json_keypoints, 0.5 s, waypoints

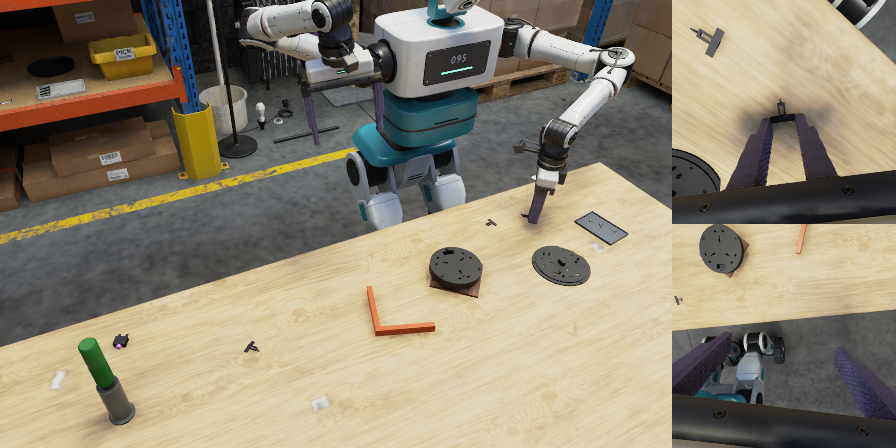R 345 -419 346, 2 14 -99, -27 -95 -13, 128. L 449 104 13, 0 1 -100, -72 70 1, 30. Base. Camera 1231 -852 927, -69 32 -65, 42 91 0
{"right": {"points": [343.1, -435.7, 465.3, 364.8, -348.9, 356.4, 325.3, -490.1, 336.5]}, "left": {"points": [449.3, 103.2, 132.8, 431.1, 121.3, 12.9, 466.6, 86.6, 12.6]}, "base": [0.0, 0.0, 0.000]}

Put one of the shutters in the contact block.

{"right": {"points": [345.0, -466.3, 416.1, 407.8, -371.4, 332.9, 297.2, -456.6, 283.8]}, "left": {"points": [449.3, 103.3, 132.5, 432.2, 120.2, 12.7, 465.4, 87.8, 12.4]}}
